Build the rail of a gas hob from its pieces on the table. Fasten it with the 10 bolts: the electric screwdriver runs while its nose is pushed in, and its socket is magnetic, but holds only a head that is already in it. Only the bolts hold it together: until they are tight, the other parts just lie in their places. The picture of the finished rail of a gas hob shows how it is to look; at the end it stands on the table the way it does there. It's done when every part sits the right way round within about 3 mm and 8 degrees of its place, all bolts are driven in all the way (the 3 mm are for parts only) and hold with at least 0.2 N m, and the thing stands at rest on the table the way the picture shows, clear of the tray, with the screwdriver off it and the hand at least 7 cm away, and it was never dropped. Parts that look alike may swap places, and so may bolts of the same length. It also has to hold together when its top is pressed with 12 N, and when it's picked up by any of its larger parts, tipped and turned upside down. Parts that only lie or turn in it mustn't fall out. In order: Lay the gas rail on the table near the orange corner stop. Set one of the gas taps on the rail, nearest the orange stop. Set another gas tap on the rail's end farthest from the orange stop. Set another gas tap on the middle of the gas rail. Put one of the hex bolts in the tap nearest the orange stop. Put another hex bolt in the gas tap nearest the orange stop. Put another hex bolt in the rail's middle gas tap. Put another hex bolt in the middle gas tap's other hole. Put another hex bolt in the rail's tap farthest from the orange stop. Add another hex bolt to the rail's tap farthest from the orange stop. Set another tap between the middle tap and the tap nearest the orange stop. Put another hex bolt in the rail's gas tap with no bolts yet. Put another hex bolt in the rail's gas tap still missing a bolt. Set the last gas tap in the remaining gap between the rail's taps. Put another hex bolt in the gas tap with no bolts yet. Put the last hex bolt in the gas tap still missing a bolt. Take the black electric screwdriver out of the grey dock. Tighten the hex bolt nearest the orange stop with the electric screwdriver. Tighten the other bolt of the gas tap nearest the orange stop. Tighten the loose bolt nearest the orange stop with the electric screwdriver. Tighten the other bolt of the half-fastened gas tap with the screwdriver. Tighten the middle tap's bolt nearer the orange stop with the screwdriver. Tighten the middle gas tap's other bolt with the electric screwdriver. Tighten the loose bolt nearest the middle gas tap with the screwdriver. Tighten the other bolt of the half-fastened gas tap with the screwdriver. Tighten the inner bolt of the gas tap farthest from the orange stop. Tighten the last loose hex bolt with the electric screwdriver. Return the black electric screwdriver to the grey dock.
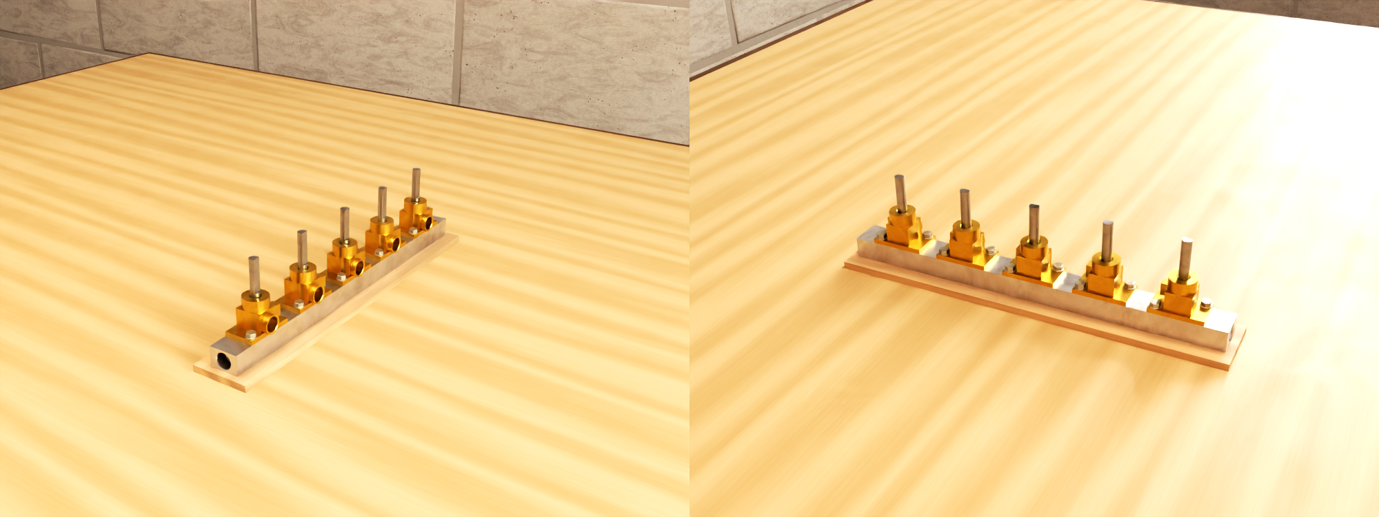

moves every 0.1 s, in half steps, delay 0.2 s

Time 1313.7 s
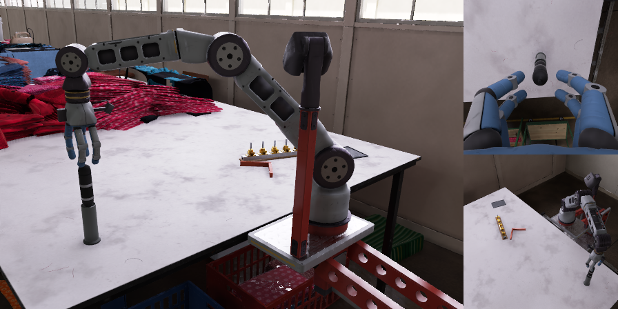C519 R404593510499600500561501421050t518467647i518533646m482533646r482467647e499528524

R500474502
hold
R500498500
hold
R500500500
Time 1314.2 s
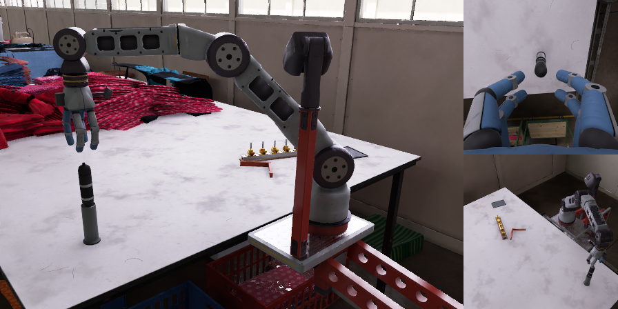C519 R404585511499600500561501421050t518467647i518533646m482533646r482467647e499528524

hold
hold
hold
hold
hold
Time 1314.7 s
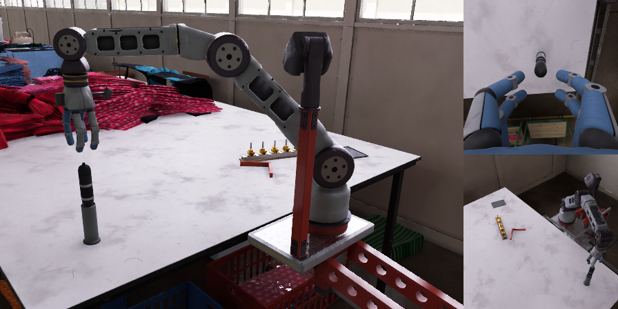C519 R404585511499600500561501421050t518467647i518533646m482533646r482467647e499528524

hold
hold
hold
hold
hold
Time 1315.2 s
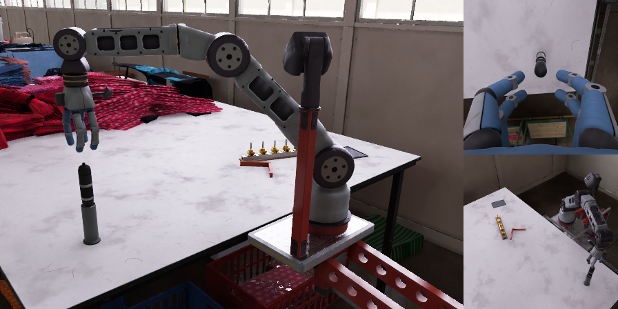C519 R404585511499600500561501421050t518467647i518533646m482533646r482467647e499528524

done
